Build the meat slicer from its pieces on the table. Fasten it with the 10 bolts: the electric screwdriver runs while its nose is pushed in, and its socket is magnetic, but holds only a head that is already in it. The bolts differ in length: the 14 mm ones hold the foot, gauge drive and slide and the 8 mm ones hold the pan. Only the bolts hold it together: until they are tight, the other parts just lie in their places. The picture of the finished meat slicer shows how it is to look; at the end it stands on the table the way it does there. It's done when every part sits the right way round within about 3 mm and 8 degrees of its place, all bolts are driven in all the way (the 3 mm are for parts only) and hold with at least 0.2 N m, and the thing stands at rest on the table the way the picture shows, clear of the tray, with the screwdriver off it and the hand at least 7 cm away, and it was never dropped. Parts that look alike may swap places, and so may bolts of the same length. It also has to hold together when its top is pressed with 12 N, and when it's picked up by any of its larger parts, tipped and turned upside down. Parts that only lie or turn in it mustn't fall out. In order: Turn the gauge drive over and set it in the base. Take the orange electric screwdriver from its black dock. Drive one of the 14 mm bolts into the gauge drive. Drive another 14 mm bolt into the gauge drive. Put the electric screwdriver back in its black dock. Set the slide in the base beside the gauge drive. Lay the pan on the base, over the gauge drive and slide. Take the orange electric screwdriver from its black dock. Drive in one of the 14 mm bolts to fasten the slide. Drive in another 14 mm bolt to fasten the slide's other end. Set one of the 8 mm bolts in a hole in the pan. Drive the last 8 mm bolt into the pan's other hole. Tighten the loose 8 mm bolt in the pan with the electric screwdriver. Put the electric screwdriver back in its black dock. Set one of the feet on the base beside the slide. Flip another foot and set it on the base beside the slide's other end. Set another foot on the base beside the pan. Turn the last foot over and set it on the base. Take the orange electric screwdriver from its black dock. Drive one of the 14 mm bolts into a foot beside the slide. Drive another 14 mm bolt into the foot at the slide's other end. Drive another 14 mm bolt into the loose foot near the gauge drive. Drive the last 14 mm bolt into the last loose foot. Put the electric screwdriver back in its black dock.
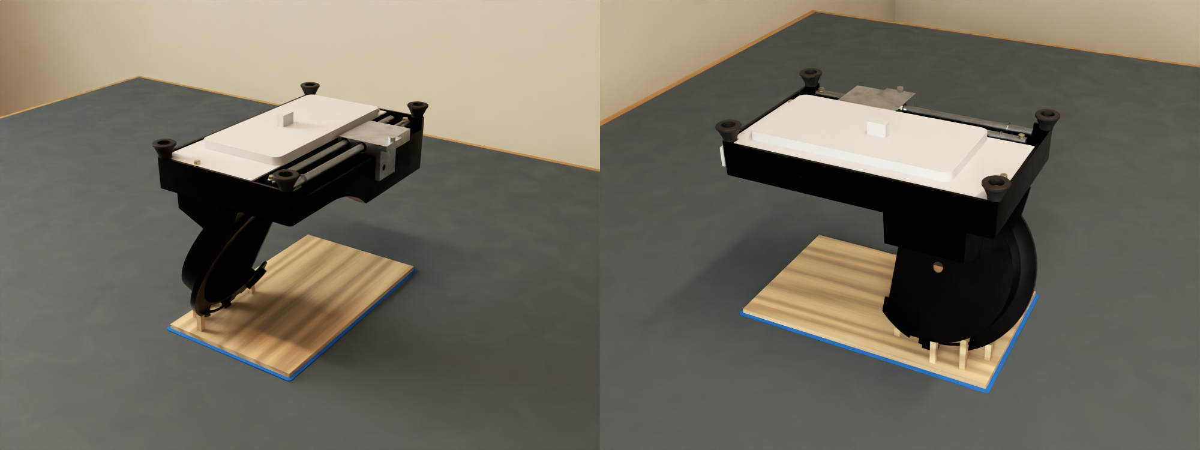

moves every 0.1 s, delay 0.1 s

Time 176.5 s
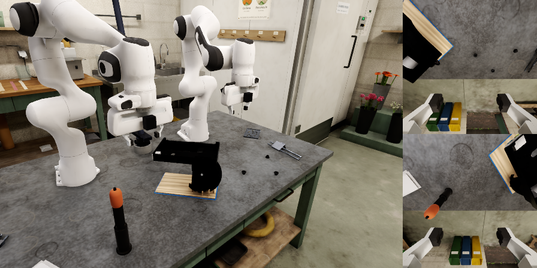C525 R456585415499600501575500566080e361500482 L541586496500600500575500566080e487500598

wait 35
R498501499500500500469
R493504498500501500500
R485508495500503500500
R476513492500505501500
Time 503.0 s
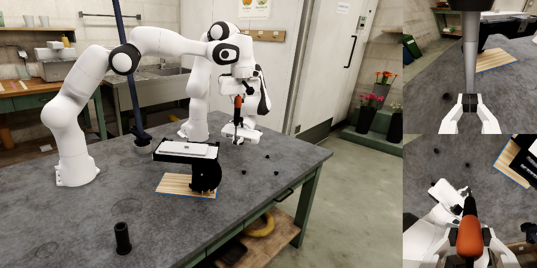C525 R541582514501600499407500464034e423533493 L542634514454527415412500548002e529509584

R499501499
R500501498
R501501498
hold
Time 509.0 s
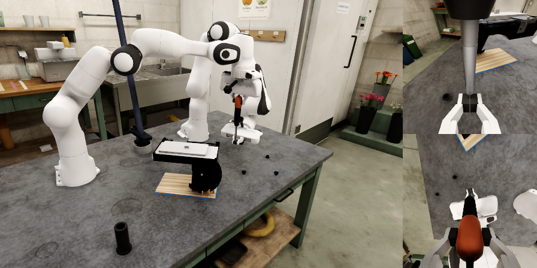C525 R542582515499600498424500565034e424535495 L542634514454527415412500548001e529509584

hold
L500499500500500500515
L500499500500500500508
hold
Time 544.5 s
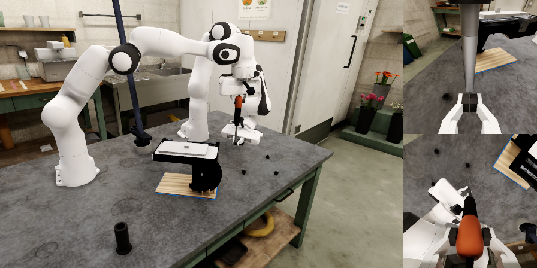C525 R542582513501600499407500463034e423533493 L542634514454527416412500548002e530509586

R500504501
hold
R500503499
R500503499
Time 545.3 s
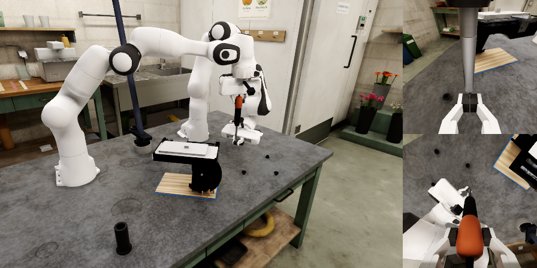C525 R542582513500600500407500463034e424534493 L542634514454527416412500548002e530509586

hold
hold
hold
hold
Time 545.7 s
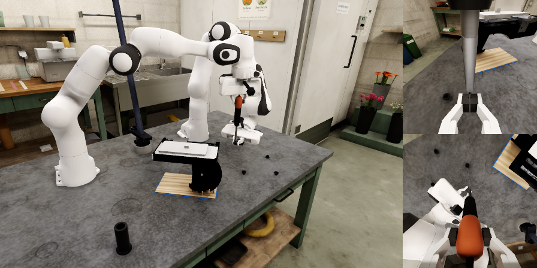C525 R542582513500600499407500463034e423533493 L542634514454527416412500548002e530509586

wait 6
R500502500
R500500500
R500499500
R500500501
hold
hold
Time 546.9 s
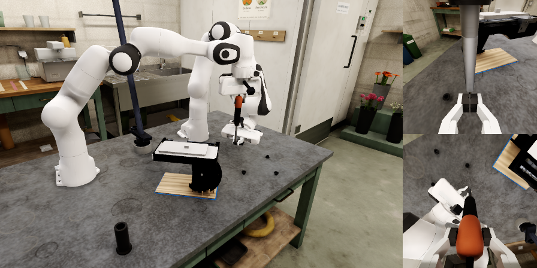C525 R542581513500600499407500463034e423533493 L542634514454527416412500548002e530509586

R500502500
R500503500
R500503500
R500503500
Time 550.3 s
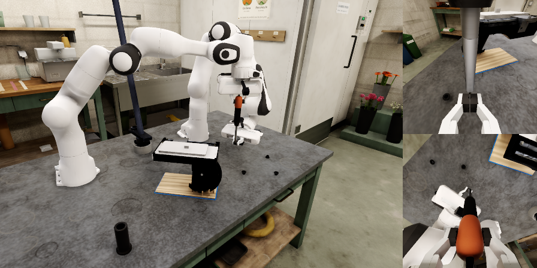C525 R542582513500600499400500493034e423534494 L542634514454527416412500548001e530509586

R501502501500513500500
R501501500501513500500
R500502500501514499500
R500502501500514499500
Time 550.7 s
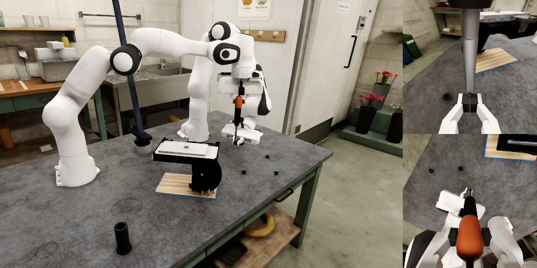C525 R542582514500600499401500512034e423534494 L542634514454527416412500548002e530509586

R501501501500514500500
R501501501500513500500
R500502500501513499500
R500501501500513499500
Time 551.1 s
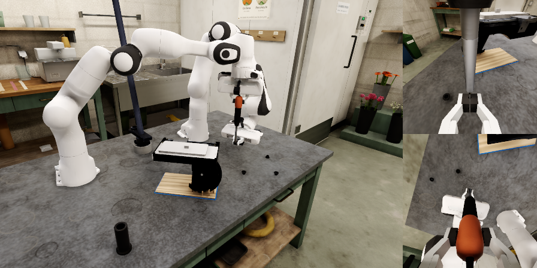C525 R542582514499600498405500532034e424534495 L542634514454527416412500548001e530509586

R500501500501514500500
R501501500501514500500e499501505
R501501500501514500500
R500501502500513500500
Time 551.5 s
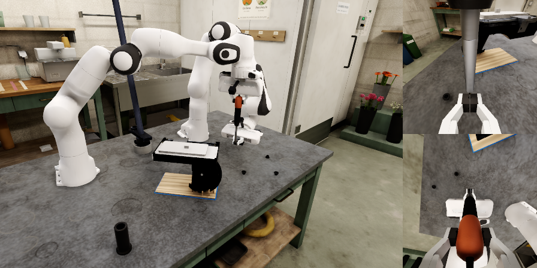C525 R542582514499600499414500551034e424535496 L542634514454527416412500548001e530509586

R500501502500513499500
R500501501500513499500
R501501501500513500500
R501501500501513500500
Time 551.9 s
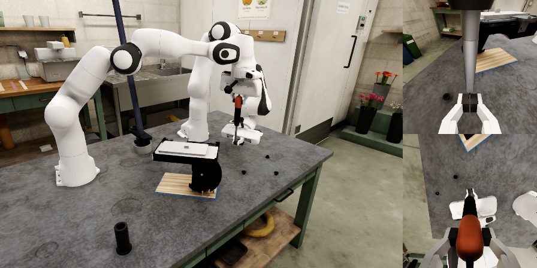C525 R542582514499600498426501567034e424535497 L542634514454527416412500548002e530509586

R501501500501506500500
R500501500501497499500
R500501500501492499500
R500500500501492500500
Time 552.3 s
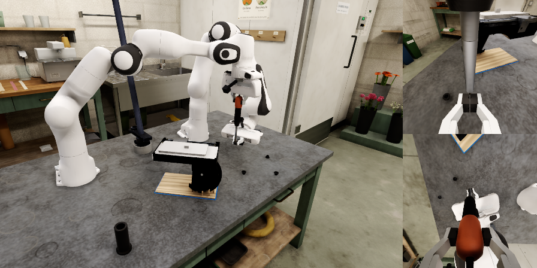C525 R542582514499600498429501570034e424535497 L542634514454527416412500548002e530509586

R501501500500495500500
R500501500
hold
R500500500
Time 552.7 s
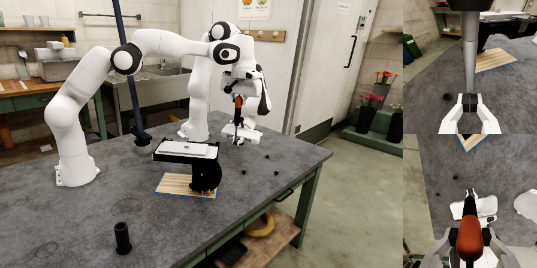C525 R542582514499600498425501566034e424535497 L542634514454527416412500548002e530509586

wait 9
R500499500
R500498500
R500495500
R500491500
R500489500
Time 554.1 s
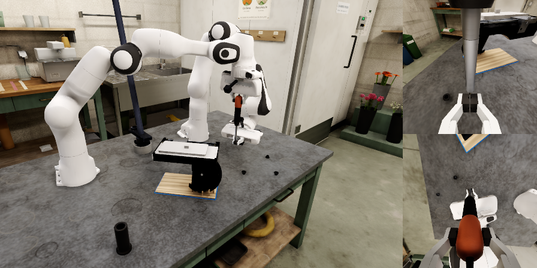C525 R542580514499600498425501566034e424535497 L542634514454527416412500548002e530509586

R500490500
R500494501
L500501500
hold
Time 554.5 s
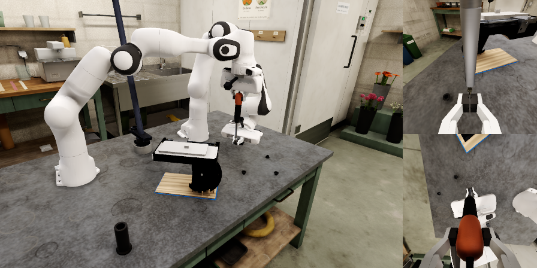C525 R542578514499600498425501566034e424535497 L542634514454527416412500548002e530509586

hold
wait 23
R500501500
R500504500
R500507500
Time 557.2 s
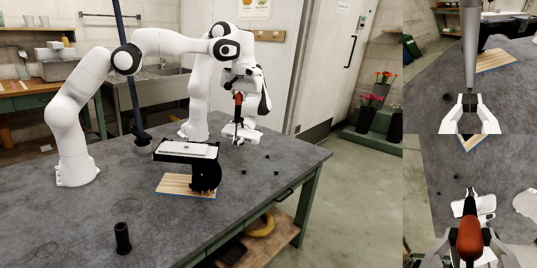C525 R542579514499600498425501566034e424535497 L542634514454527416412500548002e530509586

R499508500
R499507500 L500499500
R500505500
hold
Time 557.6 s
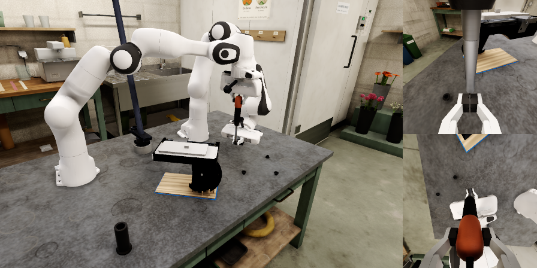C525 R542582514499600498425501566034e423535497 L542634514454527416412500548002e530509586

R500503500
R501503499
hold
R501503501
R500502502
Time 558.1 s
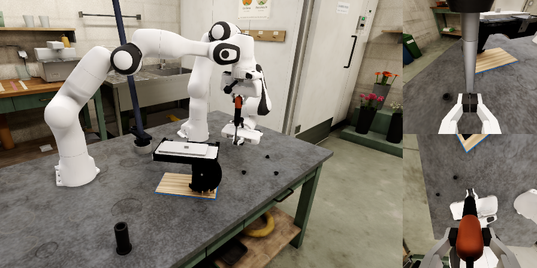C525 R542582514499600498425500566034e424535497 L542634514454527416412500548002e530509586

hold
R500501501 L500499500
R500501499
hold
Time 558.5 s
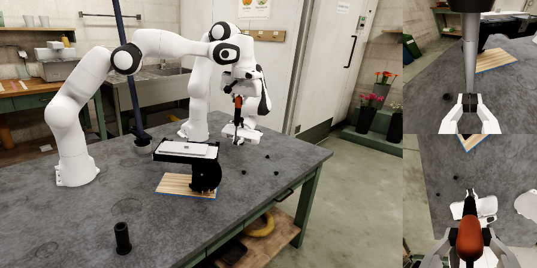C525 R542582514499600498425501566034e424535497 L542634514454527416412500548002e530509586

R501501499
R502502500
R501502500
hold
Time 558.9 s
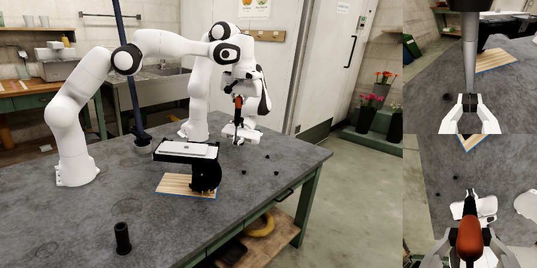C525 R542582514499600498425500566034e424536497 L542634514454527416412500548002e530509586

R500501501
hold
hold
hold
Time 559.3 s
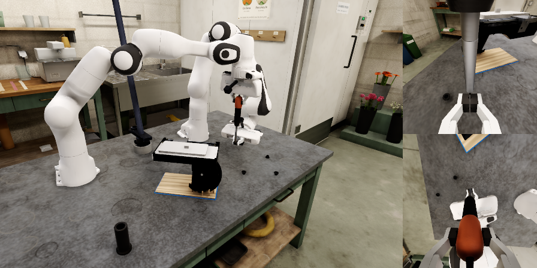C525 R542582514499600498425501566034e424535497 L542634514454527416412500548002e530509586

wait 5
R500501500
R500499500
R500498500
R501497500
hold
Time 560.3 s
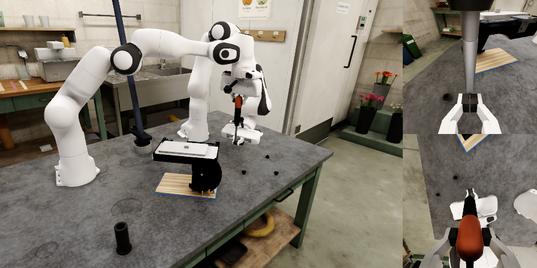C525 R542582514499600498425501566034e424535497 L542634514454527416412500548002e530509586

R500499500
hold
R499500501
R500501501
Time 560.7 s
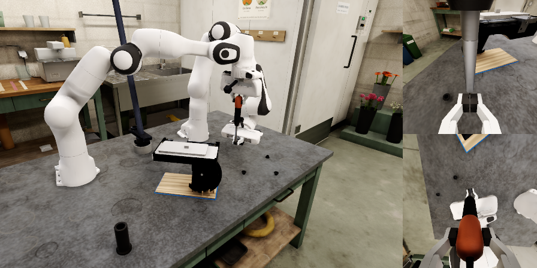C525 R542582514499600498425501566034e424535497 L542634514454527416412500548002e530509586

R501502501
hold
R501502500
hold
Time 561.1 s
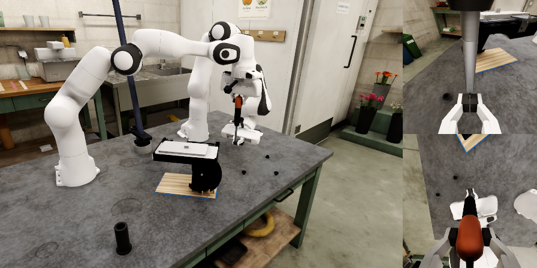C525 R542582514499600498425501566034e424535497 L542634514454527416412500548002e530509586

R501502501
R500502501
R499501500
R499501499
R500501498
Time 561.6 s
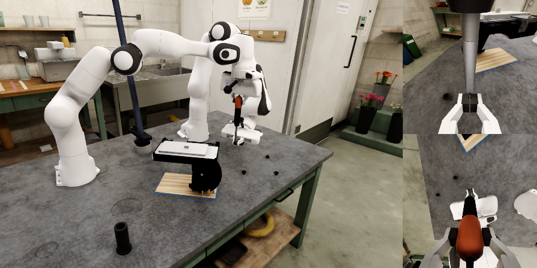C525 R542582514499600498425501566034e423535497 L542634514454527416412500548002e530509586

hold
R501501499
R502502501
hold
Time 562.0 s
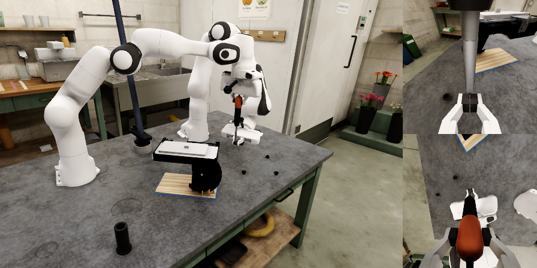C525 R542582514499600498425500566034e424535497 L542634514454527416412500548002e530509586

R501502501
hold
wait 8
R500500500500495499500
R500499500500489499500
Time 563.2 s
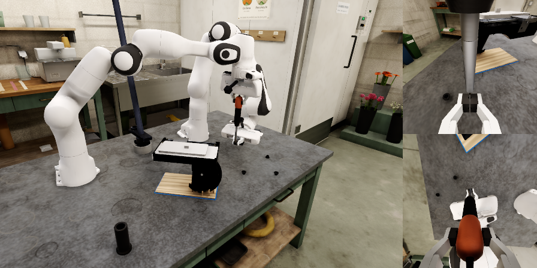C525 R542582514499600498424500565034e424535497 L542634514454527416412500548002e530509586

R500499500501486499500
R500500500501487500500
R500500500501487500500
R500501501500487499500
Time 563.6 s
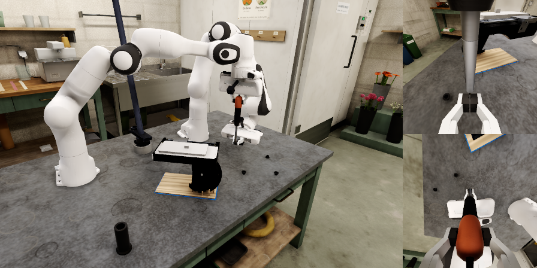C525 R542582514499600498413500549034e424535496 L542634514454527416412500548001e530509586

R500500501500487499500
R501500501500487500500
R501500499501486500500
R501500499501486499500
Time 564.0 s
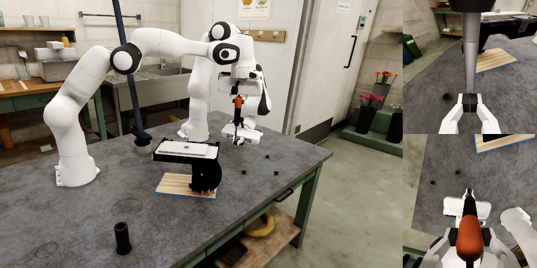C525 R542582514499600498405500531034e424535495 L542634514454527416412500548001e530509586

R500500500501487499500
R500500500501487499500
R500500500500487499500
R501500500500487500500
